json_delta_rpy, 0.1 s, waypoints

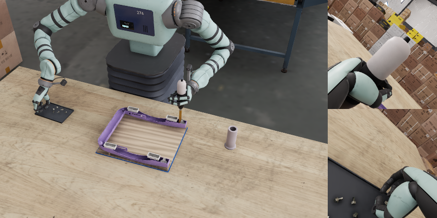R 460 -301 17, 2 5 -100, 96 -29 0, 2, tips 15 29 90, 15 50 92, 5 36 62. L 356 273 178, 71 -70 2, -70 -71 3, 0, tips 13 -31 102, 17 -37 103, 4 -36 101. Base. Camera 1477 688 1132, -71 -28 -64, -37 93 1

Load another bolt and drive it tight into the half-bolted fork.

{"right": {"position": {"x": 0.0, "y": -0.6, "z": 2.2}, "rotation": {"roll": 0.0, "pitch": -0.1, "yaw": 0.0}, "grip": 0.03, "thumb": {"thumb_x": 0.0, "thumb_y": -0.8, "thumb_z": 0.0}, "index": {"index_x": -0.1, "index_y": 0.0, "index_z": -0.1}, "middle": {"middle_x": 0.0, "middle_y": 0.0, "middle_z": 0.2}}, "left": {"position": {"x": 0.1, "y": -0.6, "z": 3.5}, "rotation": {"roll": -0.2, "pitch": -0.1, "yaw": -0.1}, "thumb": {"thumb_x": 5.9, "thumb_y": -17.8, "thumb_z": -6.9}, "index": {"index_x": -2.7, "index_y": 20.9, "index_z": -14.0}, "middle": {"middle_x": 0.2, "middle_y": 0.3, "middle_z": 0.0}}, "base": {"forward": 0.6, "left": 0.2, "turn_left": 0.0}}
